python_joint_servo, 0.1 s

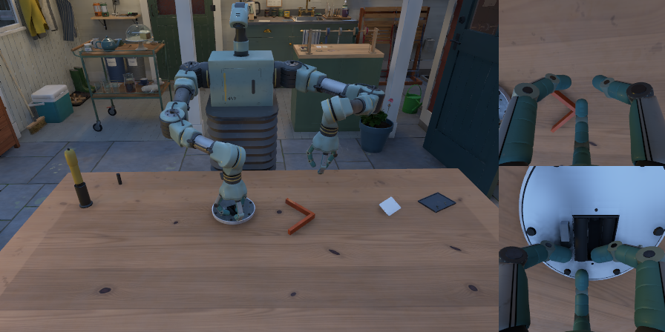R joints 79 8 -92 64 -129 99 121, 580 -24 778, 0 0 -100, 8 100 0, 28, tips 0 -22 132, 19 10 132, -19 11 132. L joints 79 54 -73 104 -130 126 121, 451 293 897, -13 -7 -99, -42 91 -1, 33, tips 0 24 147, 21 -12 147, -21 -13 147. Torso joints 303. Base. Camera 1532 41 1545, -86 -1 -51, 0 100 -1
right.servo_j([1.383, 0.142, -1.601, 1.117, -2.251, 1.731, 2.108])
right.gripper.move(0.028)
right.move_thumb(0.000, -0.022, 0.132)
right.move_index(0.019, 0.010, 0.132)
right.move_middle(-0.019, 0.011, 0.132)
left.servo_j([1.380, 0.945, -1.275, 1.823, -2.275, 2.201, 2.109])
left.gripper.move(0.033)
left.move_thumb(0.000, 0.024, 0.147)
left.move_index(0.021, -0.012, 0.147)
left.move_middle(-0.021, -0.013, 0.147)
torso.move(0.303)
base.move(0.000, 0.000, 0.000)

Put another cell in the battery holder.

right.gripper.move(0.026)
right.move_thumb(0.000, -0.020, 0.132)
right.move_index(0.018, 0.010, 0.132)
right.move_middle(-0.018, 0.010, 0.132)
left.move_thumb(0.000, 0.025, 0.147)
